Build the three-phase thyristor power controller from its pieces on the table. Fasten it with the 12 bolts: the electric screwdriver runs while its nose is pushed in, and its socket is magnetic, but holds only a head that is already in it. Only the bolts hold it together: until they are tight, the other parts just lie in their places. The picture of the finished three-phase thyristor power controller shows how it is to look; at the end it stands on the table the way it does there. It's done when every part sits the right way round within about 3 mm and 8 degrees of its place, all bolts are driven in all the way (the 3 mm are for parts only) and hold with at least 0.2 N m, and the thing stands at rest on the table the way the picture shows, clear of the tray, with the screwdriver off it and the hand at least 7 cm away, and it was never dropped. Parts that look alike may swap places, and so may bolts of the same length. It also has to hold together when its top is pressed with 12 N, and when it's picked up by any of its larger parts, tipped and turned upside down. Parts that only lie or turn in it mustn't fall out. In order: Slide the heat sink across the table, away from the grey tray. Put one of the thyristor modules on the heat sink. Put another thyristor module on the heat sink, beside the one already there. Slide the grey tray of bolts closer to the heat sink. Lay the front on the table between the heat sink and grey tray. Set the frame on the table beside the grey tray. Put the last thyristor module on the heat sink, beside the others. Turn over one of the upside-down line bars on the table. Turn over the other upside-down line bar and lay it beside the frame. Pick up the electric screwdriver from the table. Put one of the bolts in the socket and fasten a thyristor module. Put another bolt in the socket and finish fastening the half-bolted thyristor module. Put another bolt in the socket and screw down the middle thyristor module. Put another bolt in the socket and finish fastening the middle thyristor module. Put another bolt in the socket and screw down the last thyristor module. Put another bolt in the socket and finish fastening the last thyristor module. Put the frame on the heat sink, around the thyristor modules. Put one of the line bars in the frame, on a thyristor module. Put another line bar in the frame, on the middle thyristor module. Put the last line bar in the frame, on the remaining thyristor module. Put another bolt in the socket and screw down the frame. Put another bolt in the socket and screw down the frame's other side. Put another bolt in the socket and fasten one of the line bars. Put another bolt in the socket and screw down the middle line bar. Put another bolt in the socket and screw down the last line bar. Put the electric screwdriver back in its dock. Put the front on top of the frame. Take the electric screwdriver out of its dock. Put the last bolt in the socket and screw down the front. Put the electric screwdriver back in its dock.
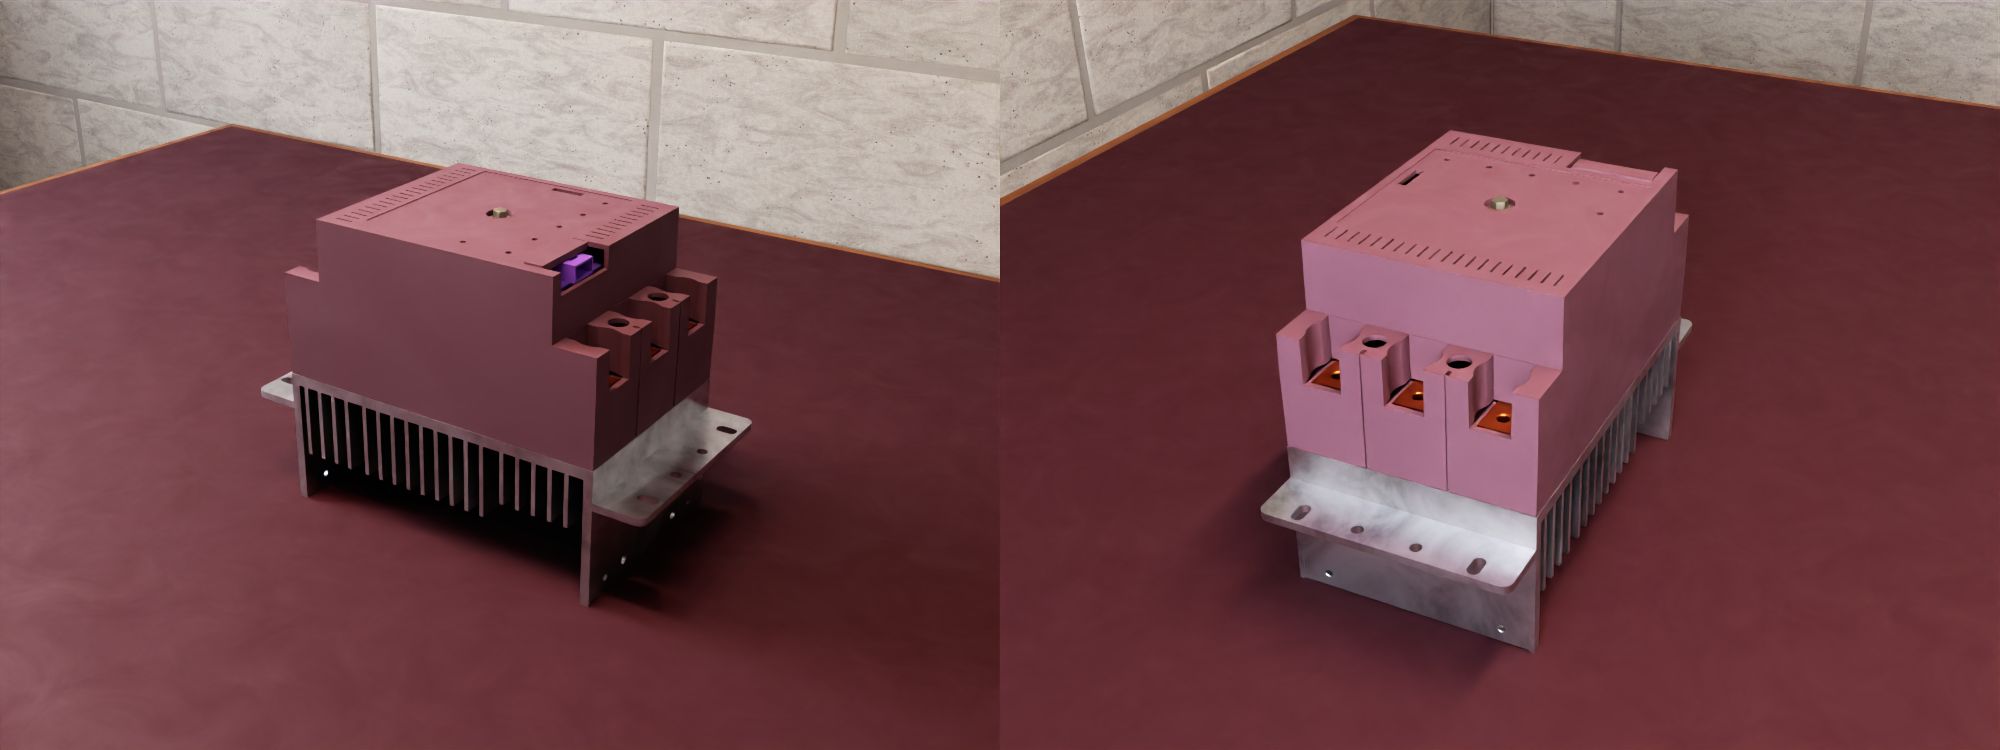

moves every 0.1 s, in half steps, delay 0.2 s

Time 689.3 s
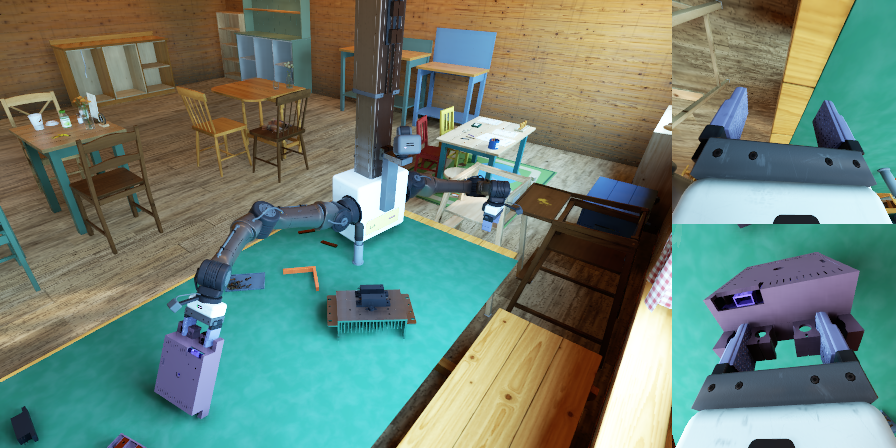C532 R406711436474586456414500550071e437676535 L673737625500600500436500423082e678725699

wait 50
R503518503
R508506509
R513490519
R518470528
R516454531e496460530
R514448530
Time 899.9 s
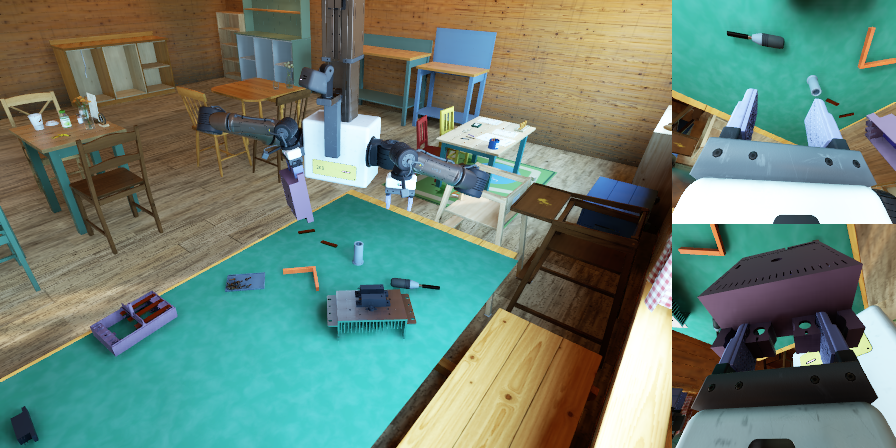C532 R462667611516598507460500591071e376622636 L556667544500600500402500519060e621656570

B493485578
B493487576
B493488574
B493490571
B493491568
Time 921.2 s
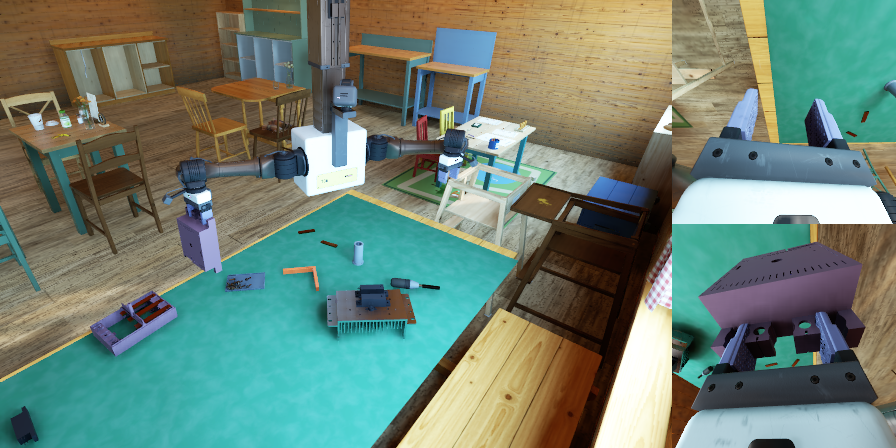C532 R380685552498600498425500566071e353671622 L620685635500600500420500440060e642674705

R467502465485496511500
R451508449479496519500e499476507
R439510439474496522500 Le501508496
R434510435474496522500e502490501
R436508434472496521500
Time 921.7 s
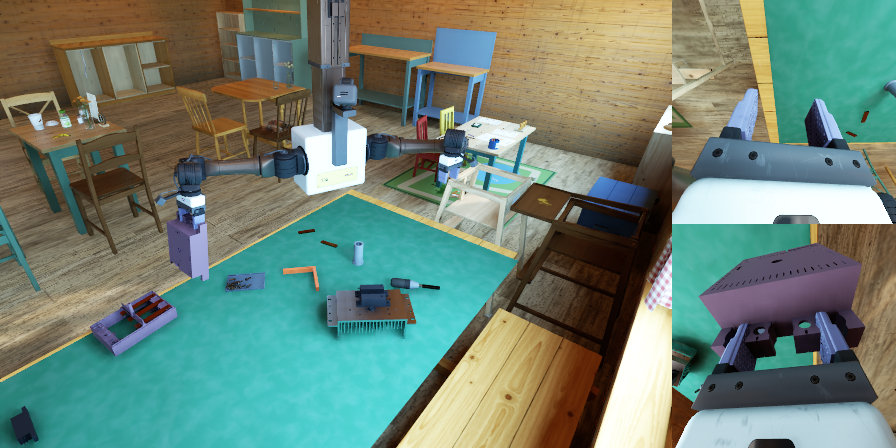C532 R372686543488598487423499564071e353669623 L620685635500600500420500440060e642673705

R436508436471498523500
R441514443470498524500
R456530459472498524500
R473546473471498523500
R487560487471500523500
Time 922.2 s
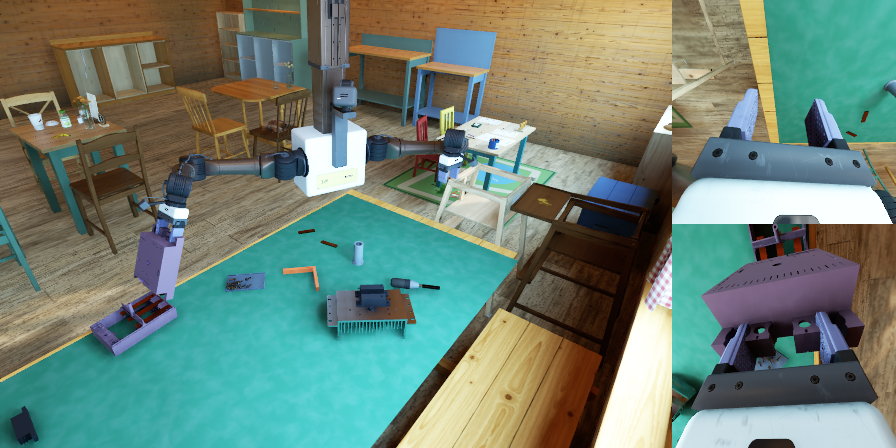C532 R356690527470588463422500562071e353667623 L620685635500600500420500440060e642675704

R497566497472500521500e493502530
R505562507478500518500
R512552510479500516500
R514548517480500515500
R516550521482500516500
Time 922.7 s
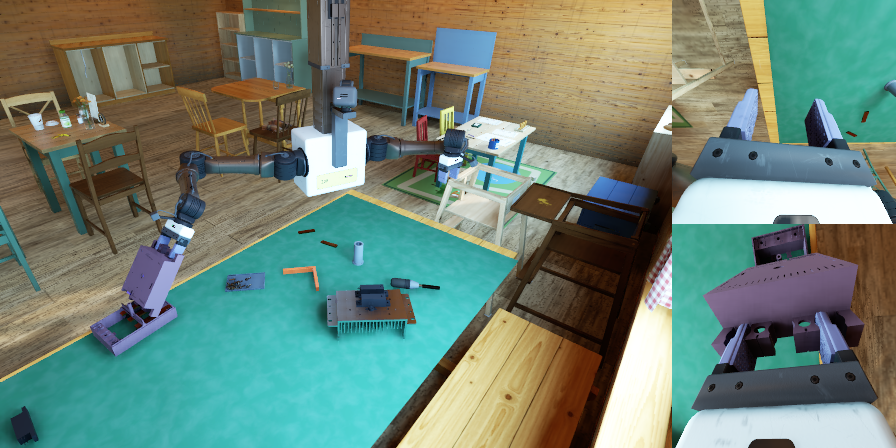C532 R354705525457571445421500562071e352667629 L620685635500600500420500440060e642675705

R519548524478500518500
R521550525476500519500e498514506
R518550522476500519500
R516552518476500519500
R513554516475498521500
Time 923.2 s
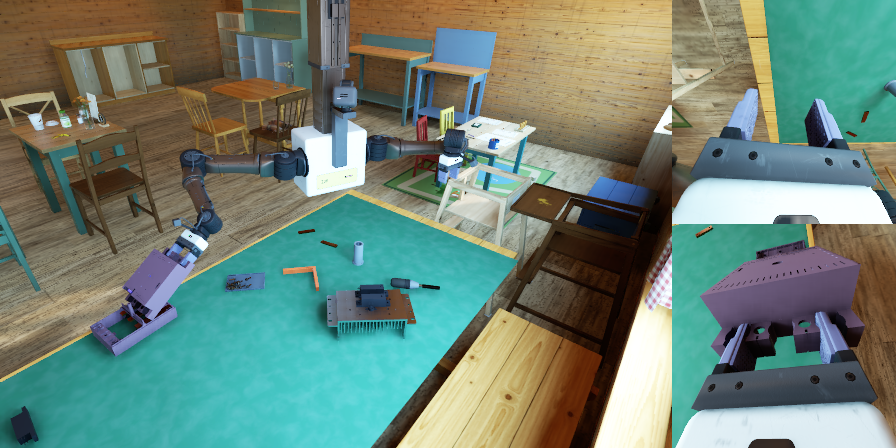C532 R359718531445547430421500562071e351668633 L620685635500600500420500440060e642675705

R511556515475500521500
R510558513473500520500
R507554511475500518500
R506544505479498516500
R503530503485500511500
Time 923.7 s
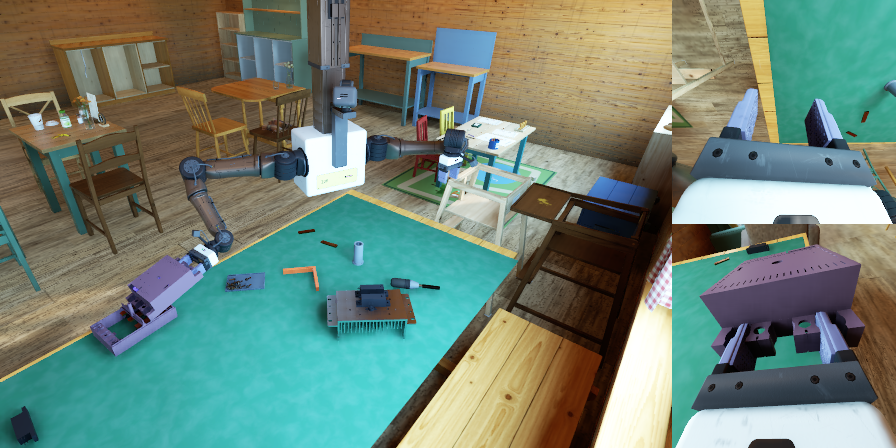C532 R361732535440520423421501562071e353672624 L620685635500600500420500440060e642675704

R500514500493500505500
hold
hold
hold
hold
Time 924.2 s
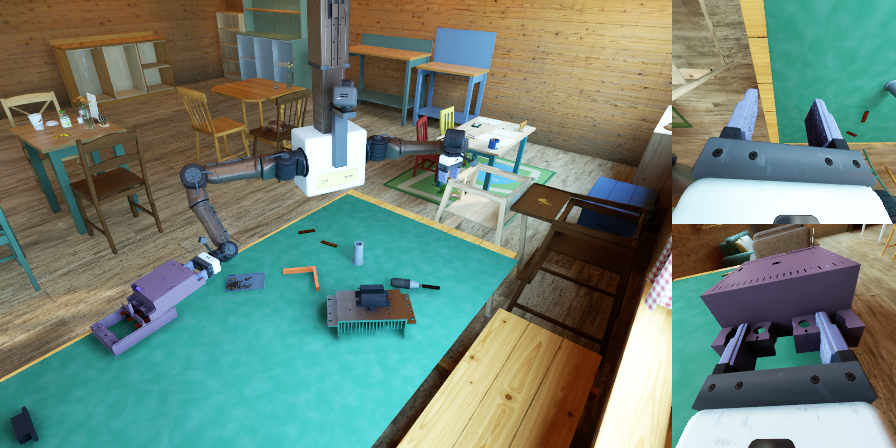C532 R362738536439505421421501561071e355675615 L620685635500600500420500440060e642675704

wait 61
R500496497497500500500
R495492493493500505500
R490490487492500506500
R485492480
R482494475
R482498472500502500500
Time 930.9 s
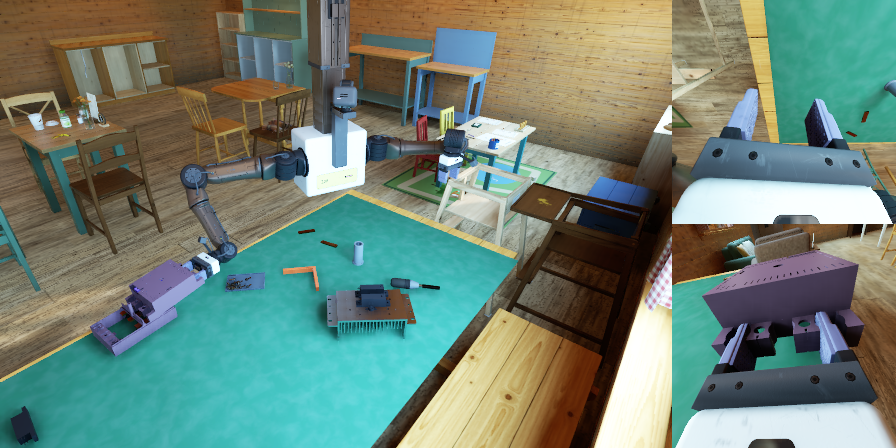C532 R361737534439502421421501561072e356676614 L620685635500600500420500440060e642675705

R480500465500502500500
R476496460500504500500
R470496452
R467496449498504499500
R464498447500506500500
